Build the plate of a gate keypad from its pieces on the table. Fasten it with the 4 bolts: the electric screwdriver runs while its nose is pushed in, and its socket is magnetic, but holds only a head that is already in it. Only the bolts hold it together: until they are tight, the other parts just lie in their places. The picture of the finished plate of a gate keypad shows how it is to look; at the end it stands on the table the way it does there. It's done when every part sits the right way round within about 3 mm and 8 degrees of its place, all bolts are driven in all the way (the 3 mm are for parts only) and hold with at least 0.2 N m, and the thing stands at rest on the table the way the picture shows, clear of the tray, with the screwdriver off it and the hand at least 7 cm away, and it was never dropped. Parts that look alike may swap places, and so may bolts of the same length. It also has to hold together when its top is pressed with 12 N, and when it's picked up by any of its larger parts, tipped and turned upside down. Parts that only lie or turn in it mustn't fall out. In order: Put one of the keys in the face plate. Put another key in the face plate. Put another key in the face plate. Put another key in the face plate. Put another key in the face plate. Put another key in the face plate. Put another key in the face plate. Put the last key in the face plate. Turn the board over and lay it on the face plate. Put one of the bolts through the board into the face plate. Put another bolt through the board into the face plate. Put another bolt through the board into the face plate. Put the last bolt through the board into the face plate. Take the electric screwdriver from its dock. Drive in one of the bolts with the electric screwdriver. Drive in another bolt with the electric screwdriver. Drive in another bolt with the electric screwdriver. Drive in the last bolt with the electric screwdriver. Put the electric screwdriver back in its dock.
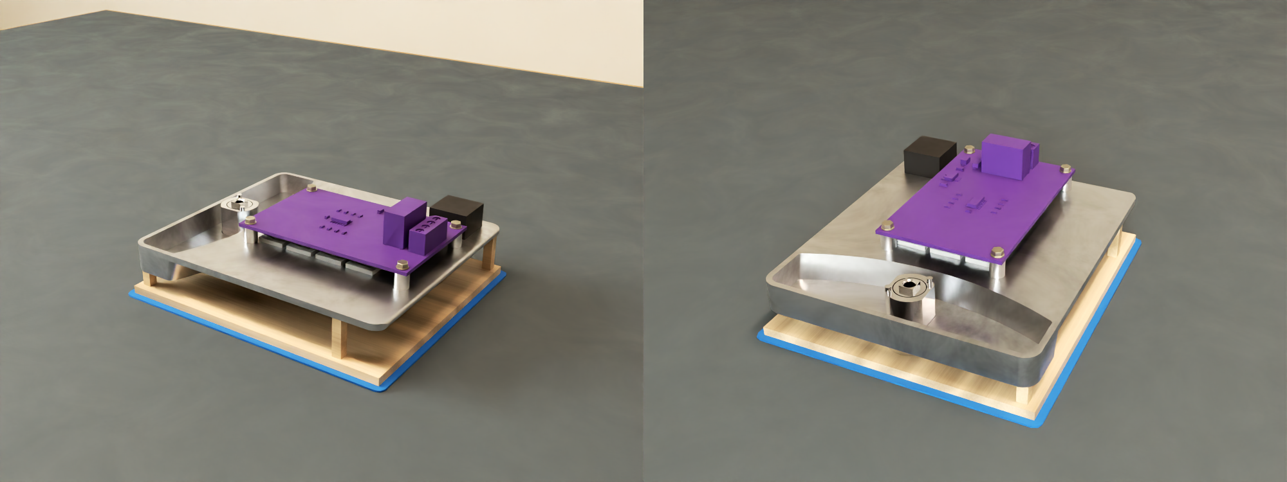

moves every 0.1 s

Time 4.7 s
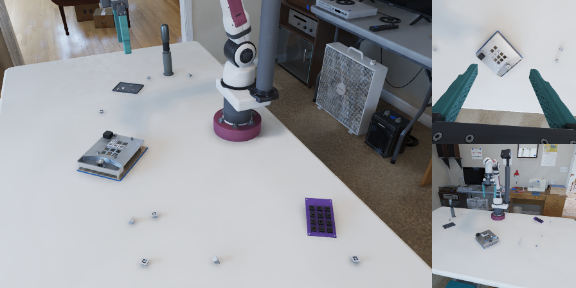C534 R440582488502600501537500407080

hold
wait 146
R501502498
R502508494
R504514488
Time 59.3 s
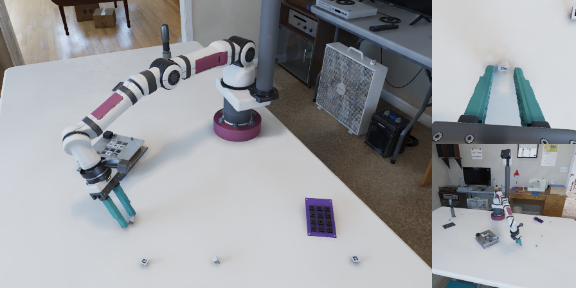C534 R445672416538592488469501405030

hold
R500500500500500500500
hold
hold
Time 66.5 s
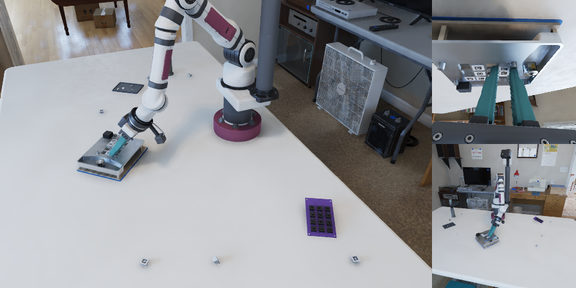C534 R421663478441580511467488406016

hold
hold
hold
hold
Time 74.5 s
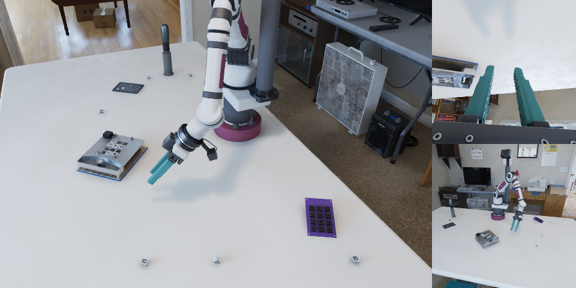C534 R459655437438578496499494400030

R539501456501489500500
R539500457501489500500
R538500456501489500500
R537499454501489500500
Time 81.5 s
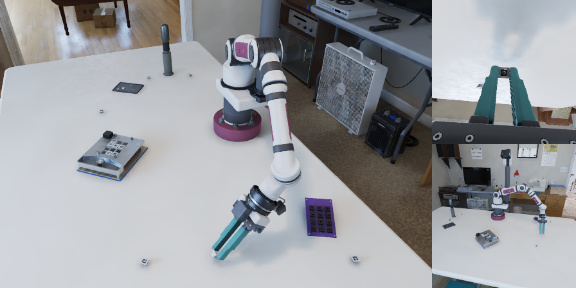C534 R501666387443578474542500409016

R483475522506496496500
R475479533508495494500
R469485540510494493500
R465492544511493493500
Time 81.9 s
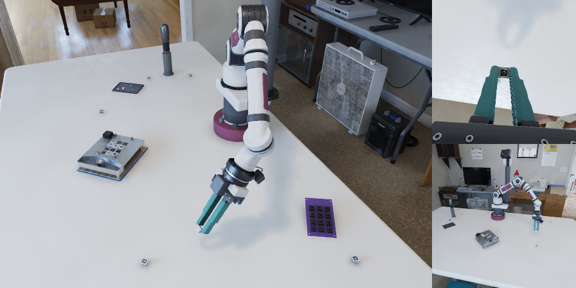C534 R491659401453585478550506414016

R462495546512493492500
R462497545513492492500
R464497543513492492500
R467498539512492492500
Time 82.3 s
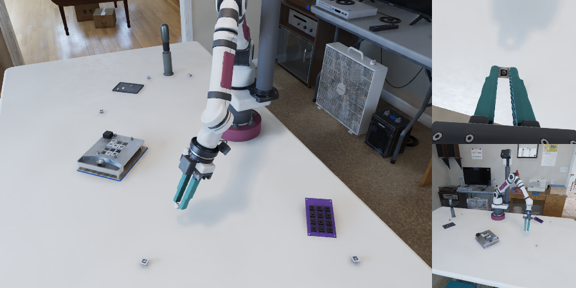C534 R476657418465593488561513422016

R469497536511493492500
R470496535512493492500
R470496537512492492500
R469497539512492492500
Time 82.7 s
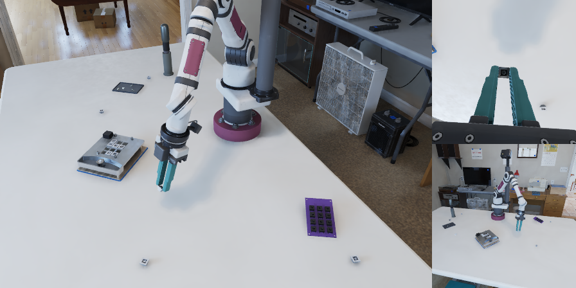C534 R464656433477597499571516432016

R468498540512492492500
R467496540513491491500
R467495541514490491500
R465495543514490491500
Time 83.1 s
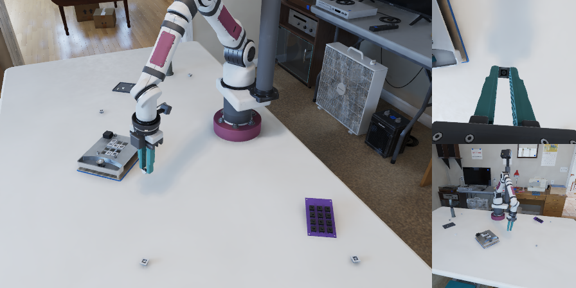C534 R451654449489598513581517444016

R463496545514491491500
R462497547513491491500
R463499547512491492500
R464501545511492493500
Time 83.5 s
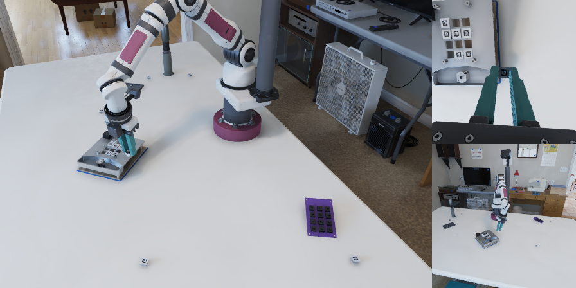C534 R436653467499596528590513458016

R466503542511493494500
R470507536509494495500
R477511528507495497500
R485514519505497498500
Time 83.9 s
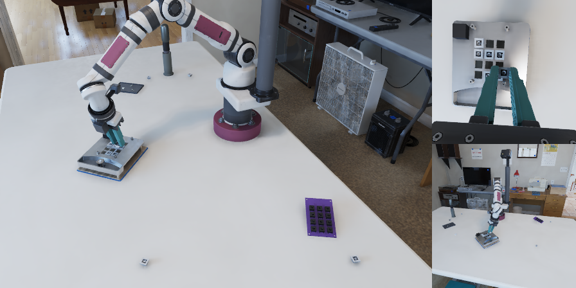C534 R425656481503592539593511466016

R492514511503498499500
R497509504
hold
hold
hold
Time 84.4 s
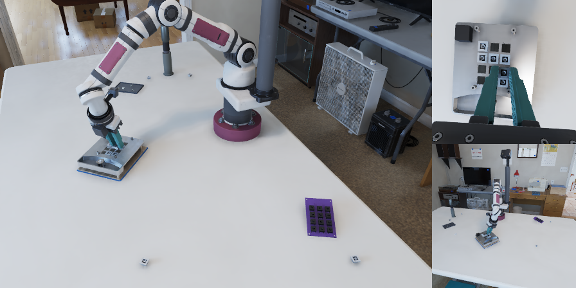C534 R424659482503591540594511467016

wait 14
R500501501
R501505501
R501509501500500501500
R500509500
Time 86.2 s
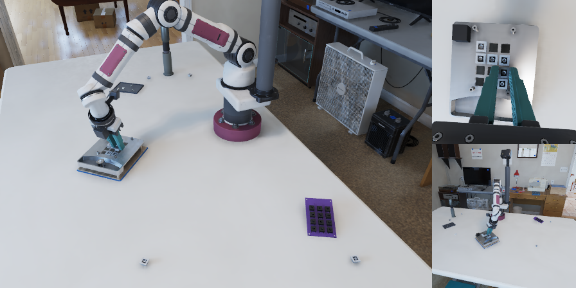C534 R424662483503591540594512467016

R499507500
R499504500
R499502500
R501501500
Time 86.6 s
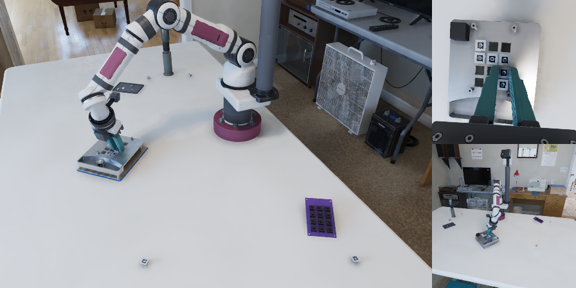C534 R424663483503591540594512467016

R502501501
R502500501
R502500501
hold
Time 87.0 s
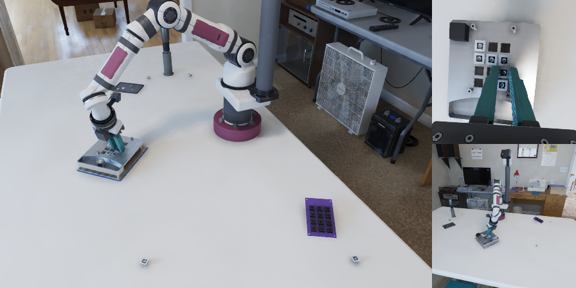C534 R424663483502592540594512467016

R502501501500500499515
R502501501500500499505
hold
R501501500
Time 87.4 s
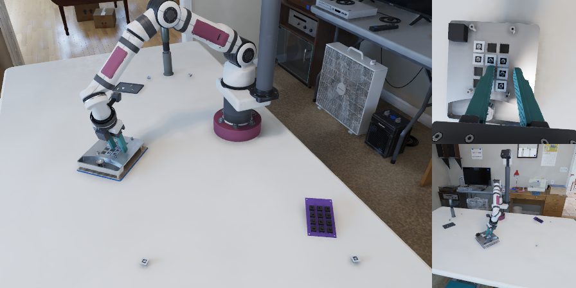C534 R425663483503592540594512467022

hold
hold
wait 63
R500497501
R499490502
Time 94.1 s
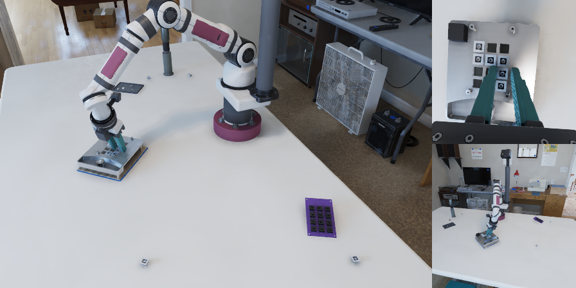C534 R425663483503592540594512467021

R497482505499499500500
R493475512497497500500
R489472522496495499509
R485474533495494499500
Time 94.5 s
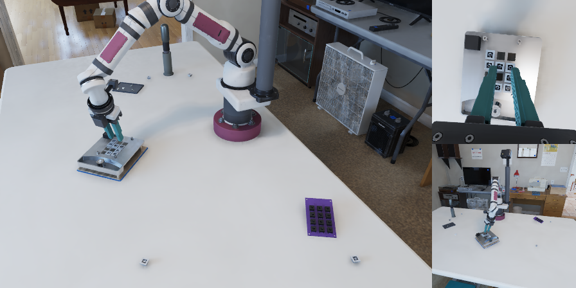C534 R422654488501593536595510470021

R482480541495493499500
R479488546494491499500
R478495548493490498500
R477501549493490498500
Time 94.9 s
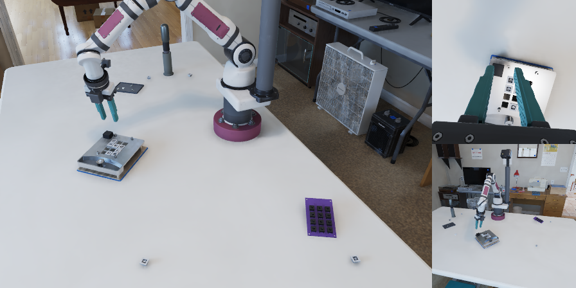C534 R414648506500596527598506481030

R477504550493490499500
R477505550493490499500
R476504550492490499500
R475506550492490499500
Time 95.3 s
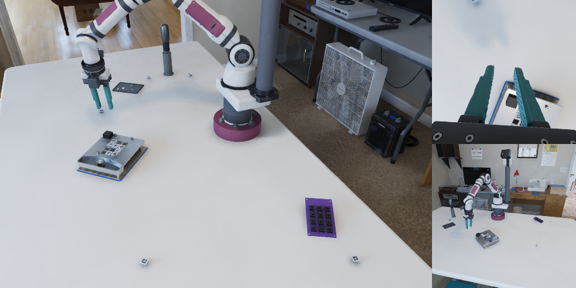C534 R404650526500599516600501494030

R476510549493490500500
R477515547494491500500
R479518543495493500500
R482519536496494500500
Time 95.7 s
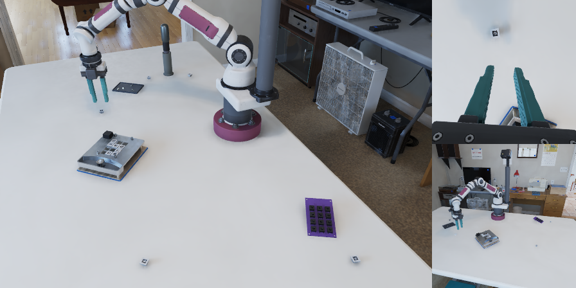C534 R395655544500600505600500506030

R487519528497495500500
R491517518
R495514510499498501500
hold
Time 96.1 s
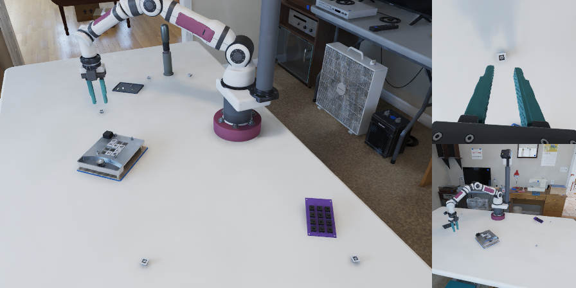C534 R391662553500600502599500511030

hold
hold
hold
hold
hold
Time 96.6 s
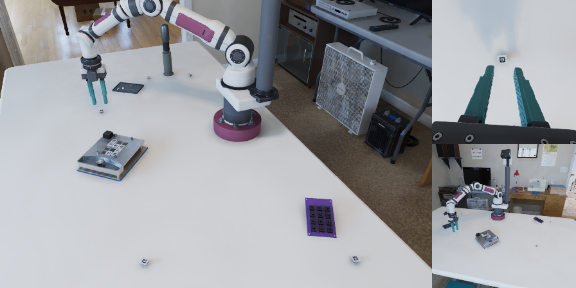C534 R391662553499600502599500512030

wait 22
R500503501500498500500
R499508502500493500500
R498514503500488500500
R497518503500486500500
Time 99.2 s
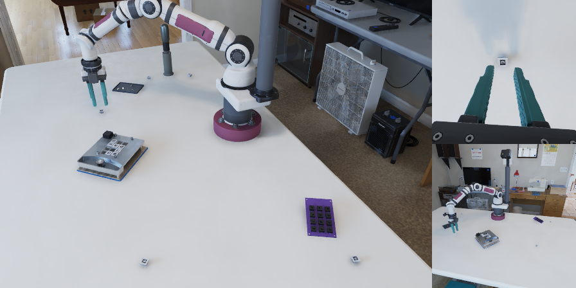C534 R391665554499600502598500521030

R498519502500489500500
R498515501500494500500
R499509500
hold
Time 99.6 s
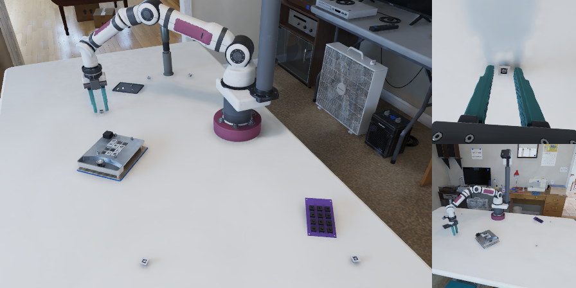C534 R390671554500600501595500531030

R500501500
hold
R500500500500500500480
hold
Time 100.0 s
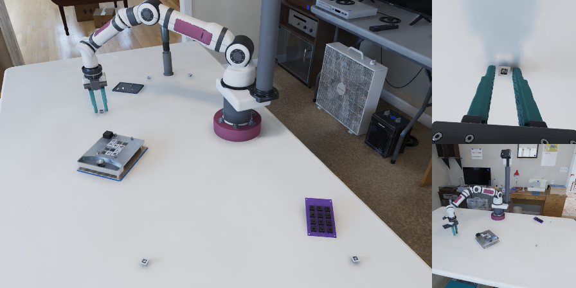C534 R390671554500600501595500531019

hold
hold
hold
R500500500500500500493
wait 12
R500499500
R500492500
R501482498500501500500
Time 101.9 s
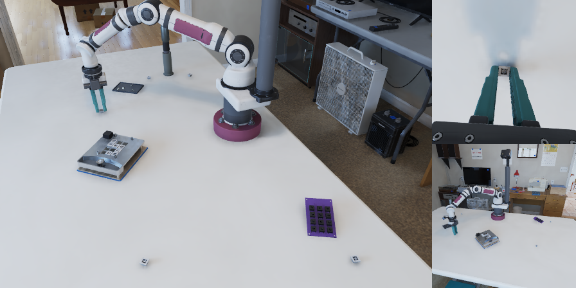C534 R390670554499600501595500531016

R504472493500504499500
R507467485499506499500
R511465474499508498500
R515468463498510497500
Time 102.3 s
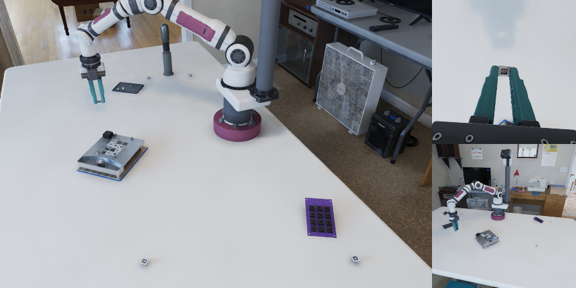C534 R393658548500600501597500524016

R519476455497512497500
R521485451497512497500
R521491450497513497500
R522494449497514497500
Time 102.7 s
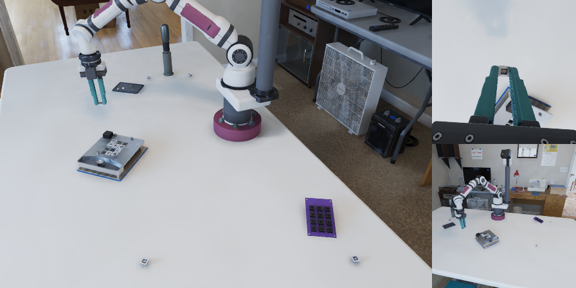C534 R400650530502600498600498507016

R522494446497514497500
R522493444497514496500
R522495445496514496500
R521500446496513497500
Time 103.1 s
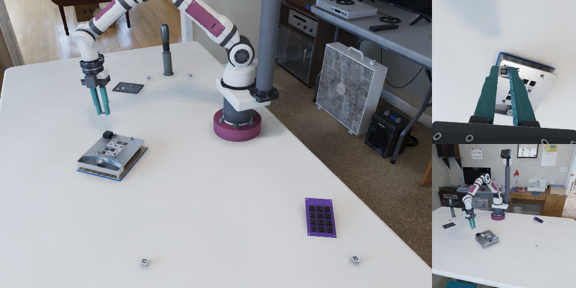C534 R409648508505600494599494487016

R520507448497512498500
R518513450497511498500
R515520460497509498500
R512524471498507498500
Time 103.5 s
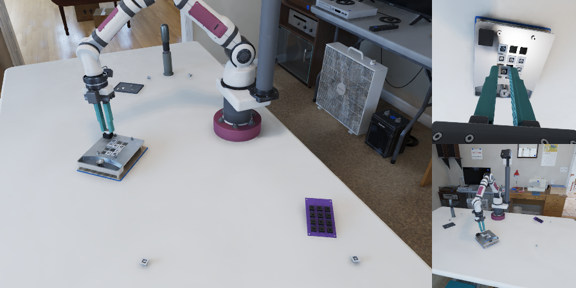C534 R416653489507599491596491473016

R508524482499505499500
R505520490499503500500
R502512496499502500500
hold
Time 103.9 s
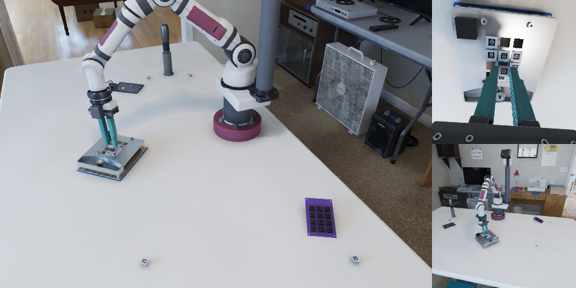C534 R419661484507599489594490468016

R500501500
hold
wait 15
R499503500501500500500
R498507500503501500500
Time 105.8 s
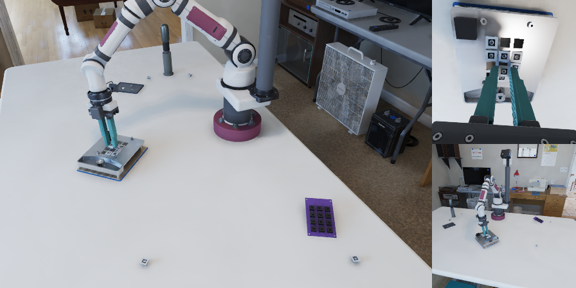C534 R419661484507599489594490468016

R499508499
R500506499501500500500
R501503499
R501502500
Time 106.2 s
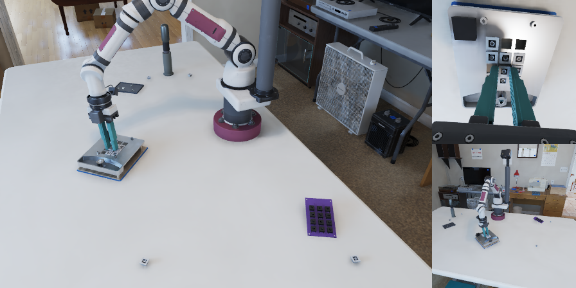C534 R419664483507599492594490467016

R500501501
R500501502
R500500503
hold
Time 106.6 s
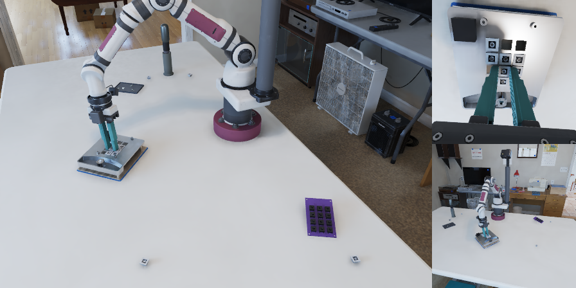C534 R419664483507599491594490467016

R500500502
R500500502501500500515
R500500501501500500505
hold
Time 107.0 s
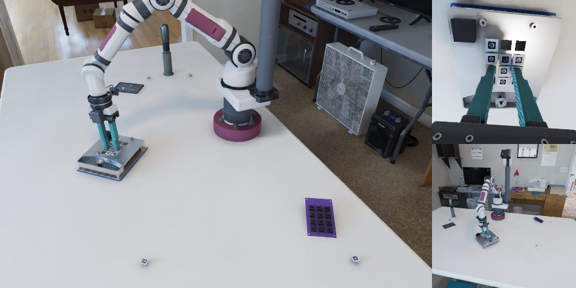C534 R419664484507599491594490467031

hold
hold
hold
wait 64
R501494500
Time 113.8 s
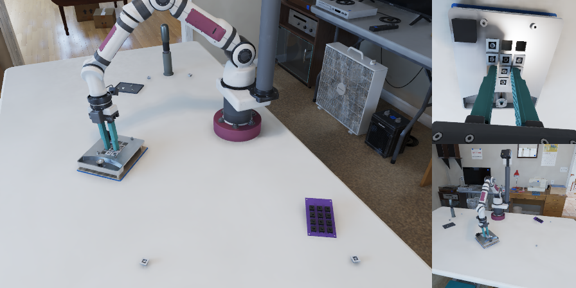C534 R419664484507599491594490467021

R502486498
R505480488
R509479477500500500509
R514484466499499501500
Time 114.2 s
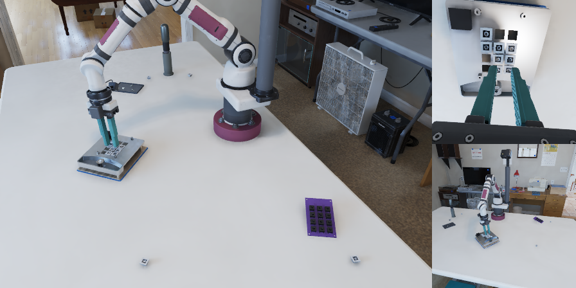C534 R421657479507599492594491467022

R518492458
R519499452498499502500
R519503449
R519504448498499502500
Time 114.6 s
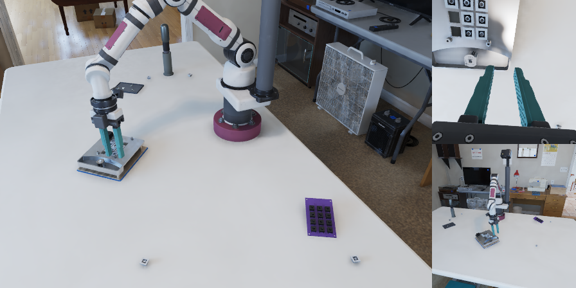C534 R428656461504599491594493468030

R519503447498499502500
R521503447498499502500
R524504447497499502500
R523504447497499502500
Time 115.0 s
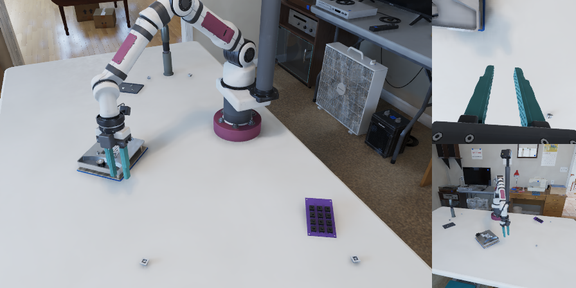C534 R437657439501599489595495469030

R520504447497499502500
R519504446
R519503446497499502500
R521502446497498502500
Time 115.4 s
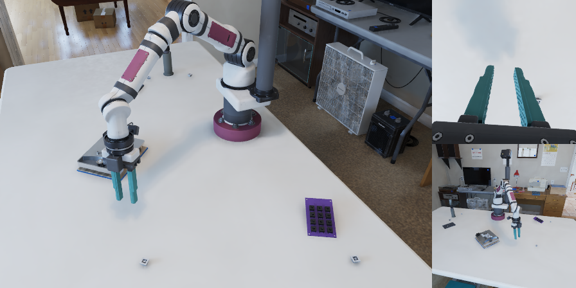C534 R445658418499599487596497471030

R522501447497498502500
R522501447
R520502448498500502500
R517504453
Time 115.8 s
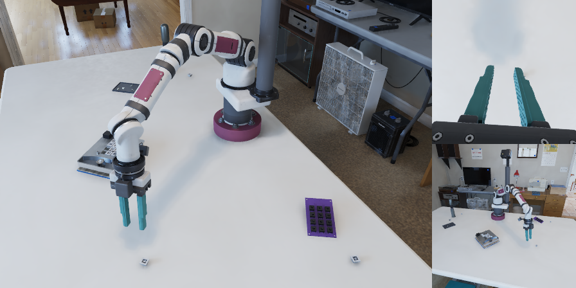C534 R454659397497599486596499472030

R514505461498499501500
R511507471
R507509479498499501500
R503508487
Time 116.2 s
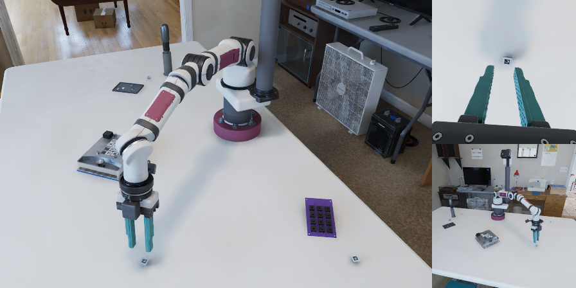C534 R459661385496599485596500473030

hold
hold
hold
hold
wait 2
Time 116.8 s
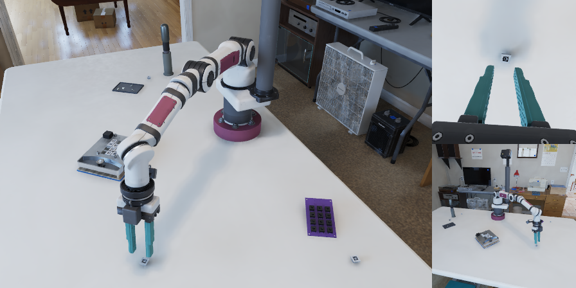C534 R459662383495599484596500473030

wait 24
R500503500500501500500
R500508499500502500500
R500513499500503500500
R501517499
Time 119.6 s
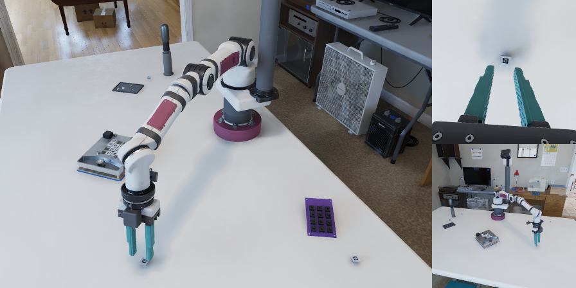C534 R459665383495599484596500471030

R501517499500502500500
R501513500
R501508500
hold
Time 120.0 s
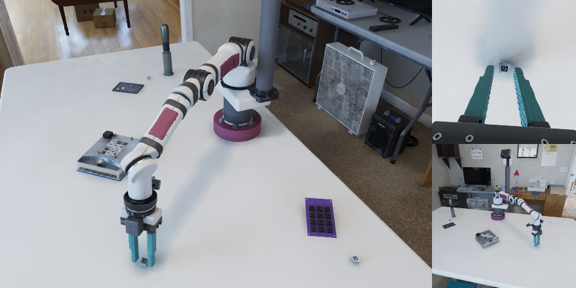C534 R460671383495599484595500469030

R500501500
hold
R500500500499500500480
R500500500
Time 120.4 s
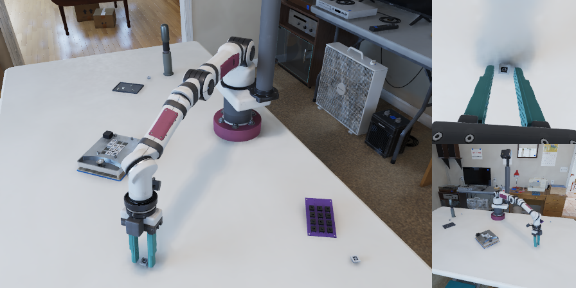C534 R460671383495599484595500469030

R500500500500500500500
hold
R500500500
hold
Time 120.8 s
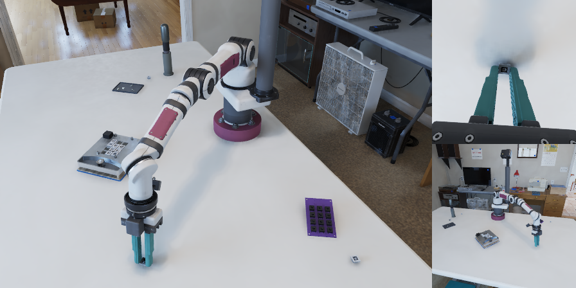C534 R460671383495599484595500469016

R500500500500500500493
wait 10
R499498501
R499491502
R498484505
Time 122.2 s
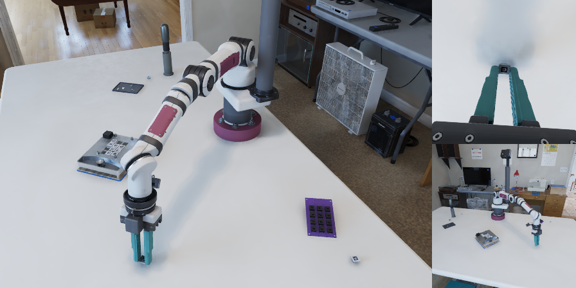C534 R459669383495599484595500469016

R496478513
R493476523501500499500
R489479536
R487485546502500498500
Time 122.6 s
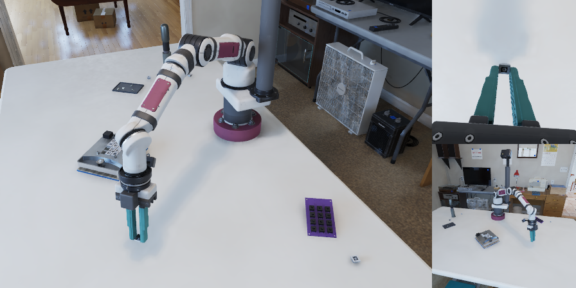C534 R456660394495598483595499469016

R487491552502500498500
R488496554503501498500
R486498556503501498500
R483497556503500497500
